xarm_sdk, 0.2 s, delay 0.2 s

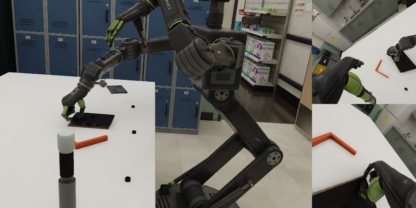R 612 49 20, 0 0 -100, 87 50 0, 4, tips 17 34 106, 20 61 107, 7 45 64, -10 43 57, -22 41 52. L 423 231 368, 0 0 -100, -100 0 0, 96, tips 15 12 123, 21 -106 124, 4 -106 125, -13 -107 122, -28 -104 102. Base. Camera 552 1269 507, -22 -92 -31, -98 21 7
right.set_servo_cartesian([611.8, 49.4, 19.7, 180.0, -0.2, 119.7])
right.set_gripper_position(37)
right.move_thumb(17.4, 33.6, 106.2)
right.move_index(20.0, 60.6, 107.3)
right.move_middle(6.6, 44.9, 63.6)
right.move_ring(-10.4, 42.6, 57.1)
right.move_little(-21.6, 41.2, 51.8)
left.set_servo_cartesian([423.0, 230.9, 368.4, 179.8, 0.2, -89.9])
left.set_gripper_position(850)
left.move_thumb(15.0, 12.0, 123.1)
left.move_index(21.1, -105.6, 124.2)
left.move_middle(4.0, -106.2, 125.3)
left.move_ring(-12.6, -106.9, 121.5)
left.move_little(-28.2, -104.4, 102.2)
base.move(0.0, 0.0, 0.0)

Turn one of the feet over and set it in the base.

right.set_servo_cartesian([610.8, 49.3, 17.1, 180.3, -0.3, 119.8])
right.set_gripper_position(100)
right.move_thumb(17.4, 27.6, 106.0)
right.move_index(17.4, 65.7, 107.0)
right.move_middle(6.6, 45.0, 64.6)
right.move_ring(-10.5, 42.8, 56.9)
right.move_little(-21.6, 42.0, 51.9)
left.set_servo_cartesian([423.2, 231.2, 368.3, 179.8, 0.3, -89.9])
base.move(0.0, -0.1, 0.0)
